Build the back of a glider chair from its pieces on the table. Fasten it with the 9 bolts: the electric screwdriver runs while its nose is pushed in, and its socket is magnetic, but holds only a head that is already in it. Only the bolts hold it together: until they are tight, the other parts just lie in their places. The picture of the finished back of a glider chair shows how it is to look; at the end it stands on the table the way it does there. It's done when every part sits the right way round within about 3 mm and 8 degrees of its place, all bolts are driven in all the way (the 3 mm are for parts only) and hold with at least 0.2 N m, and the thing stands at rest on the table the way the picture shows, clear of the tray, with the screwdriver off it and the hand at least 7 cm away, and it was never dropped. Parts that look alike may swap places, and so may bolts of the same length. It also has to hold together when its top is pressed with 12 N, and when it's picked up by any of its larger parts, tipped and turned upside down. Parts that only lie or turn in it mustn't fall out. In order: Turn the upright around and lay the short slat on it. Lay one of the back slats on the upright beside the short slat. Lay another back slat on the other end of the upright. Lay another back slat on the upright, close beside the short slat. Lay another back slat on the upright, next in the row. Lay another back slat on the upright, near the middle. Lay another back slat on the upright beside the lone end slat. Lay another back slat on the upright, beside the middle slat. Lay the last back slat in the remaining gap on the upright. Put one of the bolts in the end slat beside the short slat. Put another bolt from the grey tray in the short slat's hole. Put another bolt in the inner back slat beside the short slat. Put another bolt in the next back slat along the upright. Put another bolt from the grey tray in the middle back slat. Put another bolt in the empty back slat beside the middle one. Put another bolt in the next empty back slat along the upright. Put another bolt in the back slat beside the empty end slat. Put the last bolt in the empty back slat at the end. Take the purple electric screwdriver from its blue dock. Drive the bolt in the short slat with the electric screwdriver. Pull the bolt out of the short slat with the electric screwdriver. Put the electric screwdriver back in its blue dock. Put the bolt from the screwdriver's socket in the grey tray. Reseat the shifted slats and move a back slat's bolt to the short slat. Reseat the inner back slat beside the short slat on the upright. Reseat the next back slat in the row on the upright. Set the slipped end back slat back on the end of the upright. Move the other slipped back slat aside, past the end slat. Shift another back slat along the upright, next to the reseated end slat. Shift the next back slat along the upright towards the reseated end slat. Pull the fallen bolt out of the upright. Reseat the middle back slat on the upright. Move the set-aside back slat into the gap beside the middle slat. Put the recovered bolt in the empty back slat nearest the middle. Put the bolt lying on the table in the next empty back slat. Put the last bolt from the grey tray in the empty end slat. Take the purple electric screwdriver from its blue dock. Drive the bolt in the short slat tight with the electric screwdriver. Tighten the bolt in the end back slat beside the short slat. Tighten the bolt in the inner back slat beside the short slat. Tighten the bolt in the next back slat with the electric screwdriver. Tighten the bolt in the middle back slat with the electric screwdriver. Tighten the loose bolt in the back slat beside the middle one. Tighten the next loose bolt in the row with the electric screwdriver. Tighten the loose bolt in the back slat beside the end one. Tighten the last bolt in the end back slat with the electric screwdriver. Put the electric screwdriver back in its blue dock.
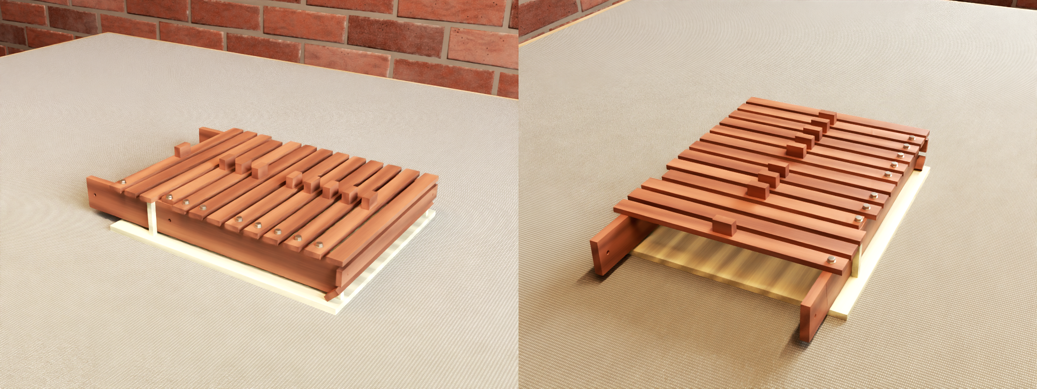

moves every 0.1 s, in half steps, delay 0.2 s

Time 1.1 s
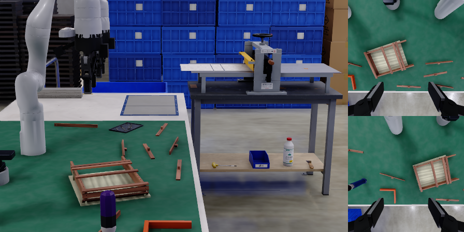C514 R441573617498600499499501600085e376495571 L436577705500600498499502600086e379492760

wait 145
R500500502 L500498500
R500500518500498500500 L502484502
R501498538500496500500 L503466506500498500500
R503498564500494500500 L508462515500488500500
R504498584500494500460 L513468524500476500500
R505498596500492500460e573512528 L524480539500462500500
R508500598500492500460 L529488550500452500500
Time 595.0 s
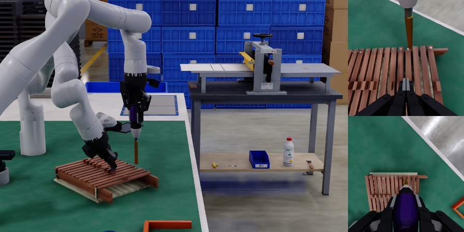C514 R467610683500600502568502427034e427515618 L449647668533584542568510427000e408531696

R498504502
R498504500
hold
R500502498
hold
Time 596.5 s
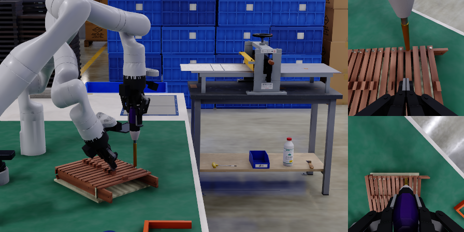C514 R466612684500600502568502426034e427516619 L449647668533584542568510427000e408531696

R500508500
R500510500
R500512500
R500512498
hold
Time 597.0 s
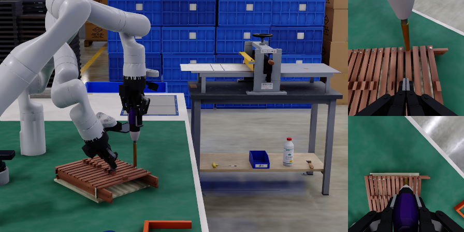C514 R466613684500600502568502426034e427516619 L449647668533584542568510427000e408531696

R500512498
hold
hold
R502508498
hold
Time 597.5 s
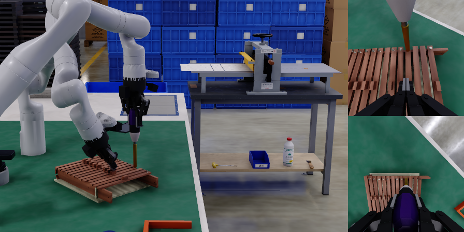C514 R466614684500600502568502426034e427516619 L449647668533584542568510427000e408531696

hold
hold
hold
hold
hold
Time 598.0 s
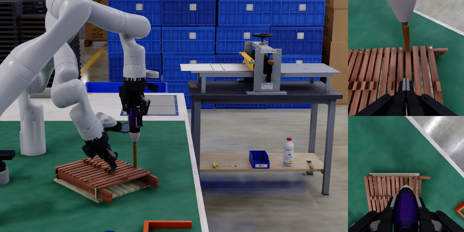C514 R466614684500600503568502427034e427516619 L449647668533584542568510427000e408531696

hold
hold
hold
hold
R500508500
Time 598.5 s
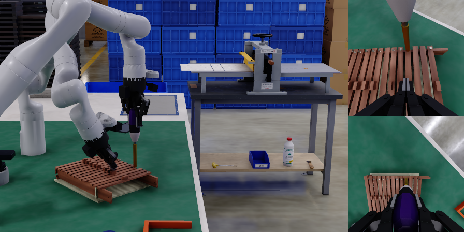C514 R466614684500600503568502427034e427516619 L449647668533584542568510427000e408531696

L498506500
R500510500
hold
R500510500
hold
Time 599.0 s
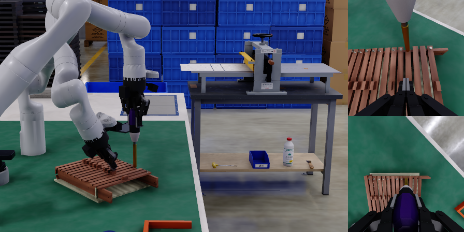C514 R466614684500600502568502427034e427516619 L449647668533584542568510427000e408531696

hold
hold
R502510498
hold
R502512498
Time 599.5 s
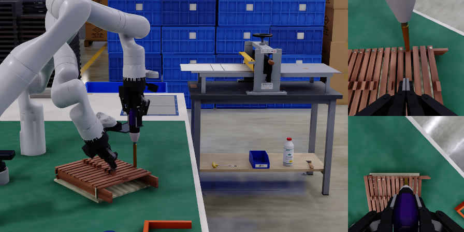C514 R466614684500600502568502426034e427516619 L449647668533584542568510427000e408531696

hold
hold
R502512500
hold
hold
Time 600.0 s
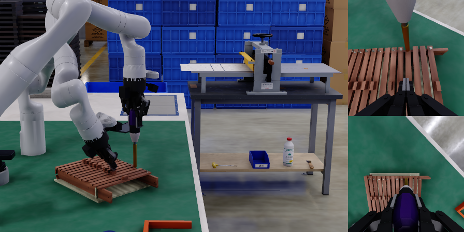C514 R466614684500600503568502426034e427516619 L449647668533584542568510427000e408531696

R502514498
R502514498
hold
R500514498
R500514498
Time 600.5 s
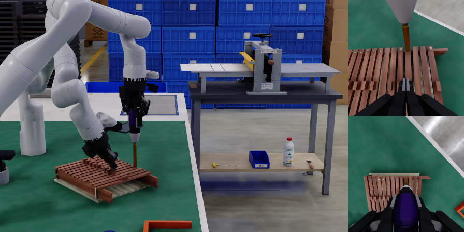C514 R466614684500600502568502427034e428516619 L449647668533584542568510427000e408531696

hold
hold
hold
hold
hold
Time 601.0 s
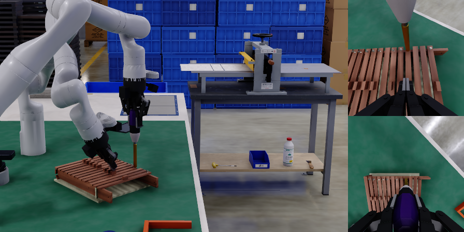C514 R466614684500600502568502426034e427516619 L449647669533584542568510427000e408531696

hold
hold
hold
hold
hold
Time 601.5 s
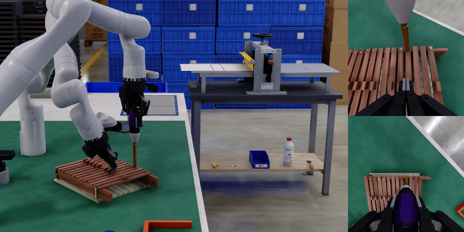C514 R466614684500600503568502427034e427516619 L449647669533584542568510427000e408531696

hold
R502516498
hold
hold
hold
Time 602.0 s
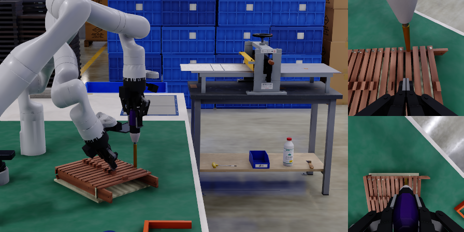C514 R467614684500600502568501426034e427516619 L449647668533584542568510427000e408531696

hold
hold
hold
L498506500
hold
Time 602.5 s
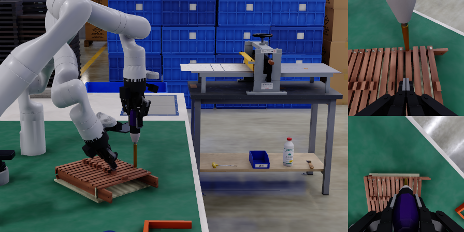C514 R467614684501600504568502427034e428516619 L449647669533584542568510427000e408531696

hold
R499512494
hold
hold
hold
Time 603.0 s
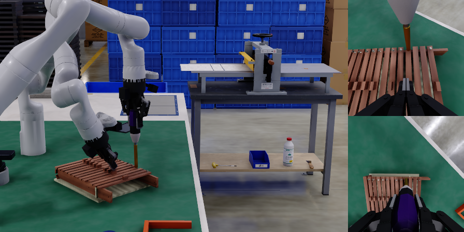C514 R467615683501600504568502427035e427515617 L449647669533584542568510427000e408531697

R497512494
hold
hold
hold
R497512494
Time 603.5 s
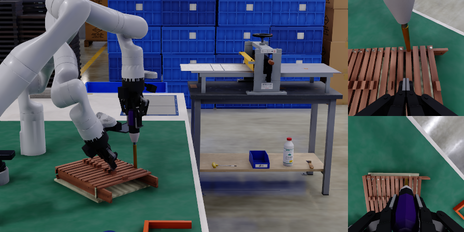C514 R466615685502600500569499427036e427516620 L448647668533584542568510427000e408531696

hold
R501510504499502504490
R501512496501502504490
R497512496500502502490
R495512497500502502490
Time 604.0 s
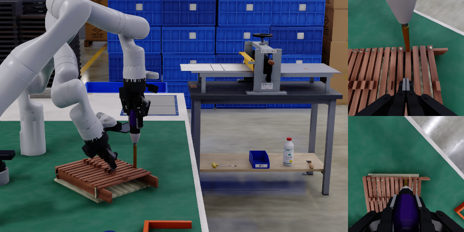C514 R467615684501600502568501427034e427516619 L449647668533584542568510427000e408531696

hold
R494512497498502500500
hold
hold
hold
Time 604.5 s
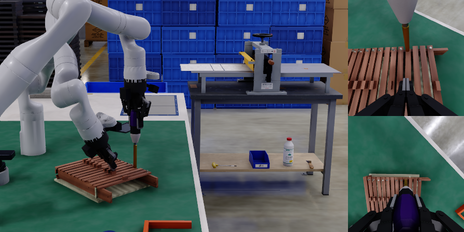C514 R467615684501600504568502427034e428516618 L448647668533585542568510427000e408531696

hold
hold
hold
hold
hold
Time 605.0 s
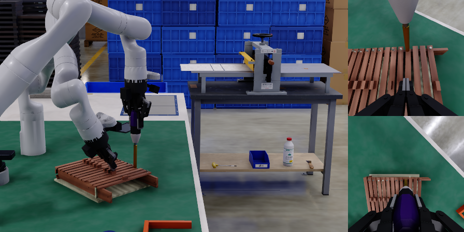C514 R467615684500600504567503426034e428516618 L448647668533584542568510427000e408531696

hold
hold
hold
hold
R492512499
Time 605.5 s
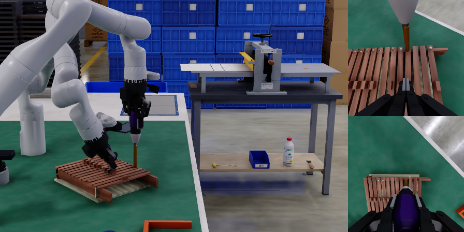C514 R467615684500600504567503426034e428516618 L448647668533584542568510427000e408531696

hold
hold
hold
hold
hold
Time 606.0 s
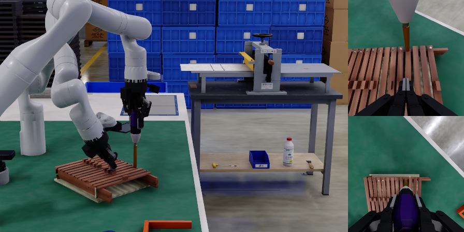C514 R468615684500600504567503426034e428516618 L448647668533584542568510427000e408531696

hold
hold
hold
hold
hold
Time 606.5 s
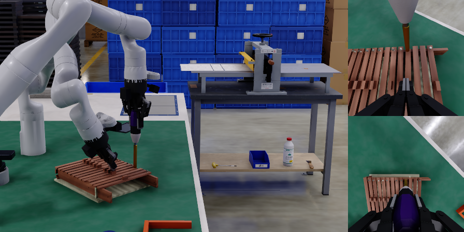C514 R467615684500600504567503426034e428516618 L448647668533584542568510427000e408531696

hold
hold
hold
hold
hold
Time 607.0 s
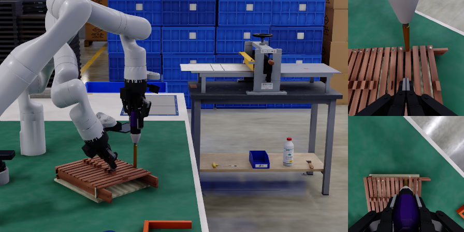C514 R468615684500600504567503426034e428516618 L448647668533584542568510427000e408531696

hold
hold
hold
hold
hold
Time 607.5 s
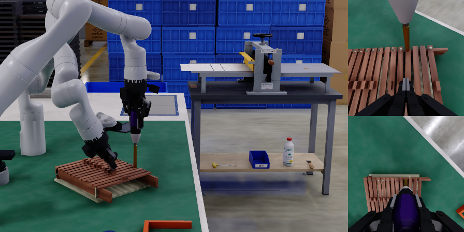C514 R467615684500600504567503426034e428516618 L448647668533584542568510427000e408531696

hold
hold
hold
hold
hold
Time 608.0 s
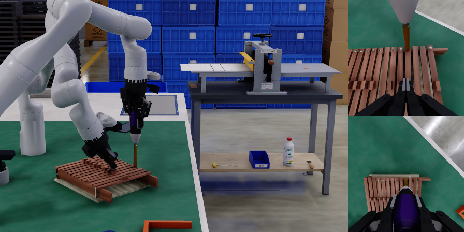C514 R468615684500600504567503426034e428516618 L448647668533584542568510427000e408531696

hold
hold
hold
hold
hold
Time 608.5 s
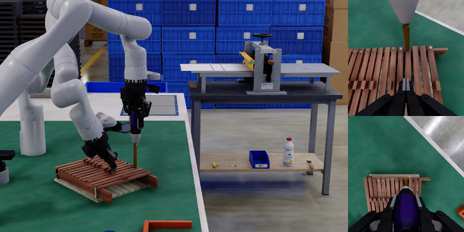C514 R468615684500600504567503426034e428516618 L448647668533584542568510427000e408531696

hold
hold
hold
hold
hold
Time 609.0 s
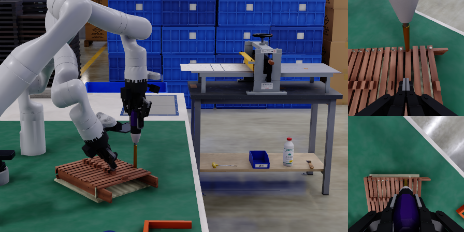C514 R468615684500600504567503426034e428516618 L448647668533584542568510427000e408531696

hold
hold
hold
hold
hold
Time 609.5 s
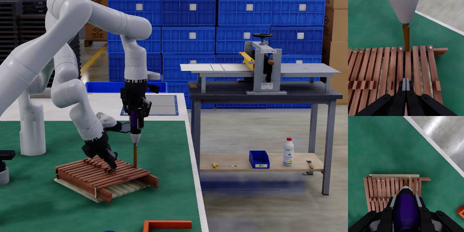C514 R468615684500600504567503426034e428516618 L448647668533584542568510427000e408531696

hold
hold
hold
hold
hold
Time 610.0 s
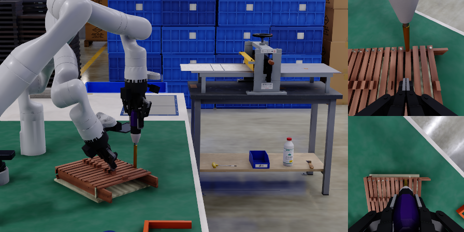C514 R468615684500600504567503426034e428516618 L448647668533584542568510427000e408531696

hold
hold
hold
hold
hold
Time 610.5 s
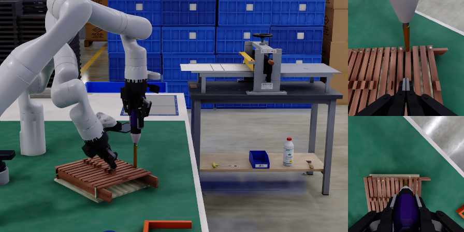C514 R468615684500600504567503426034e428516618 L448647668533584542568510427000e408531696

hold
hold
hold
hold
hold
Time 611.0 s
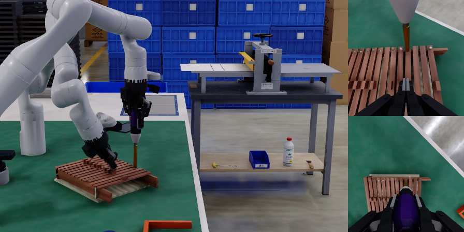C514 R468615684500600505567503426034e428516618 L448647668533584542568510427000e408531696

hold
hold
hold
hold
hold
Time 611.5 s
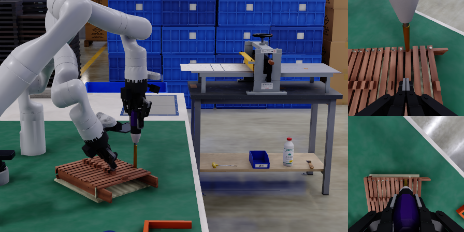C514 R468615684500600504567503426034e428516618 L448647668533584542568510427000e408531696

hold
hold
hold
hold
hold
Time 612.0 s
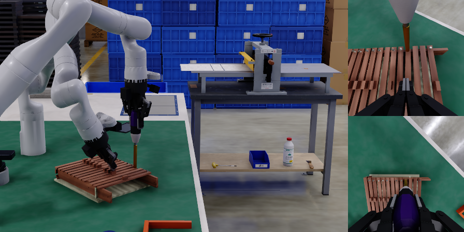C514 R468615684500600505567503426034e428516618 L448647668533584542568510427000e408531696

hold
hold
hold
hold
hold
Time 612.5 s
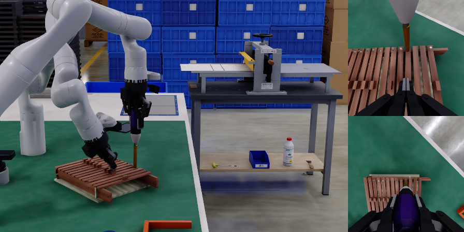C514 R468615684500600505567503426034e428516618 L448647668533584542568510427000e408531696

hold
hold
hold
hold
hold
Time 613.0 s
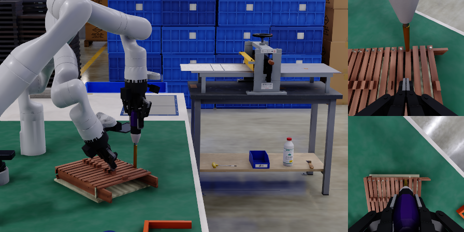C514 R468615684500600505567503426034e428516618 L448647668533584542568510427000e408531696

hold
hold
hold
hold
hold
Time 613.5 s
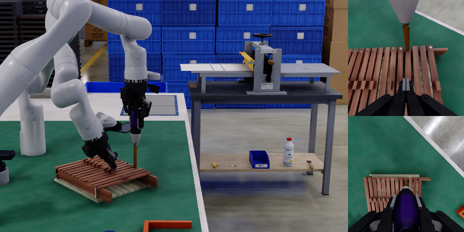C514 R468615684500600505567503426034e428516618 L448647668533584542568510427000e408531696

hold
hold
hold
hold
hold
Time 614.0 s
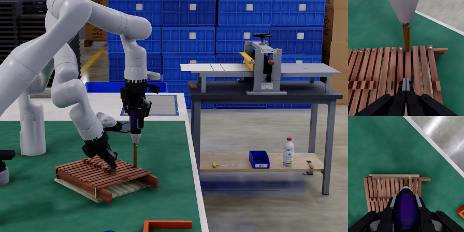C514 R468615684500600505567503426034e428516618 L448647668533584542568510427000e408531696

hold
hold
hold
hold
hold
